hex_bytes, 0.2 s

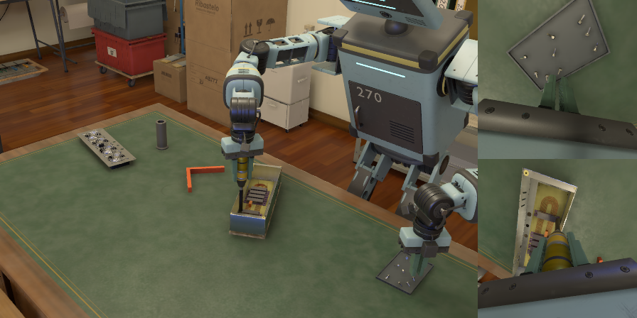R 23 770 1301, 0 100 0, -95 0 -30, 33. L 469 876 1023, -1 100 0, 100 1 6, 8. Base. Camera 918, 1 48 88, 100 -2 0

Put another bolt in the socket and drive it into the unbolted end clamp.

7F87FD826800800800FF2800800800800800800D6C800800800
